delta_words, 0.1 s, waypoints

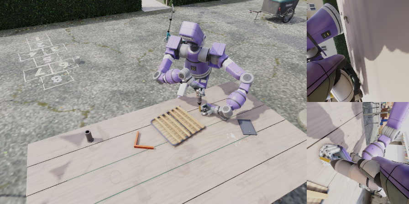R 332 889 1080, 9 61 -79, 97 13 21, 0, tips 70 93 79, 21 38 84, 5 39 73, -12 43 47. L 357 1058 1123, -89 45 -2, 3 0 -100, 0, tips 18 -41 105, 19 -54 107, 6 -44 68, -10 -41 60. Base. Camera 1063, -1 64 76, 100 1 0

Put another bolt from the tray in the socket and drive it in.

R right 0 tipaway 0t494503502i500500496m500500494r500503500 L down 2t500500500i500501500m500500500r500500499 B500500500
